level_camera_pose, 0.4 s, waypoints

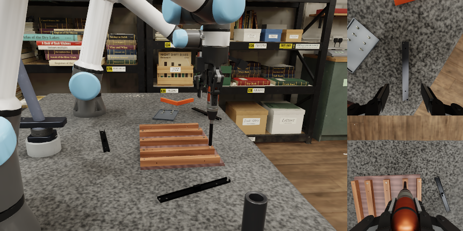R 118 189 789, 0 100 -1, 9 -1 -100, 34. L 154 274 1228, 0 100 -1, 86 1 52, 63. Camera 379, 0 30 95, 100 -1 0
R530547447500600499509499400034 L539568557500600499586501552063

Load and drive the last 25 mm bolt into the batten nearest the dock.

R529548447500600499509500400025
